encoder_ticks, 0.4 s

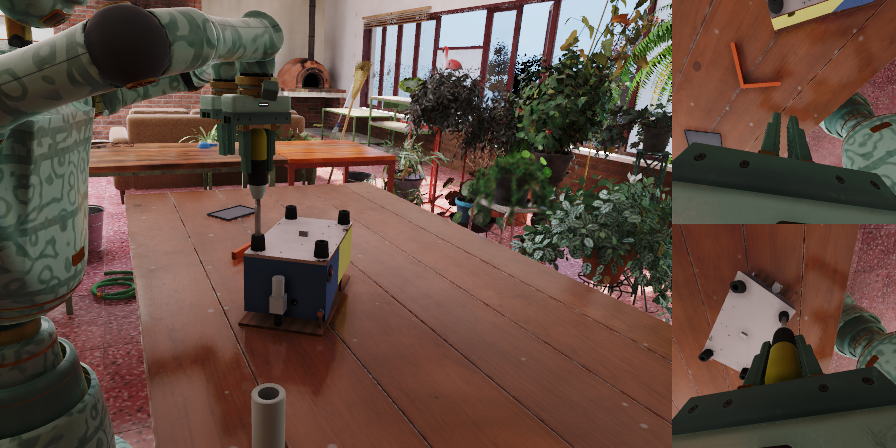R joints 121 23 -95 90 -110 114 90, 510 -80 292, 0 0 -100, -86 -50 0, 33. L joints 116 50 -86 119 -116 121 -16, 428 201 274, 0 0 -100, -71 -71 0, 11. Torso joints 256. Base. Camera 553 -981 459, 11 95 -29, 99 -10 4
3430,2305,971,3075,800,3348,3069,33,3368,2611,1064,3399,728,3429,1866,11,256,0,0,2048

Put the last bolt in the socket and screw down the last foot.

3431,2300,967,3064,802,3352,3060,22,3368,2611,1064,3399,728,3429,1866,11,256,0,0,2048
